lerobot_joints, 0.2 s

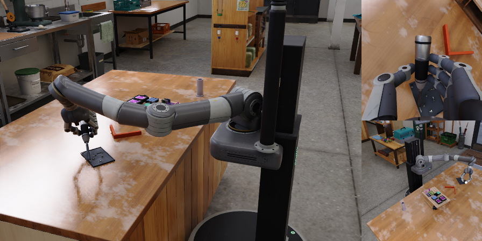R joints -56 89 -105 59 29 115 100, 724 188 87, 12 -50 -86, -83 -53 19, 28, tips 0 -27 176, 30 24 178, 0 24 177, -30 24 177. Torso joints 600. Base. Camera -206 1396 751, 34 -86 -39, -93 -36 -2
{"j1.pos": -56.4, "j2.pos": 89.4, "j3.pos": -104.8, "j4.pos": 59.3, "j5.pos": 29.4, "j6.pos": 114.5, "j7.pos": 100.4, "grip.pos": 18, "thumb_x.pos": 0.0, "thumb_y.pos": -26.6, "thumb_z.pos": 175.7, "index_x.pos": 30.3, "index_y.pos": 24.3, "index_z.pos": 177.6, "middle_x.pos": 0.0, "middle_y.pos": 24.2, "middle_z.pos": 177.4, "ring_x.pos": -30.3, "ring_y.pos": 24.3, "ring_z.pos": 177.2, "t1.pos": 600.4, "forward.pos": 0.0, "left.pos": 0.0, "turn_left.pos": 0.0}

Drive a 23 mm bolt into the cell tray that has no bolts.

{"j1.pos": -57.6, "j2.pos": 89.3, "j3.pos": -104.6, "j4.pos": 60.1, "j5.pos": 30.3, "j6.pos": 113.0, "j7.pos": 99.3, "grip.pos": 8, "thumb_x.pos": 0.0, "thumb_y.pos": -1.3, "thumb_z.pos": 166.3, "index_x.pos": 30.3, "index_y.pos": 9.9, "index_z.pos": 172.6, "middle_x.pos": 0.0, "middle_y.pos": 8.4, "middle_z.pos": 171.6, "ring_x.pos": -30.3, "ring_y.pos": 9.4, "ring_z.pos": 172.2, "t1.pos": 600.5, "forward.pos": -0.1, "left.pos": 0.0, "turn_left.pos": 0.0}
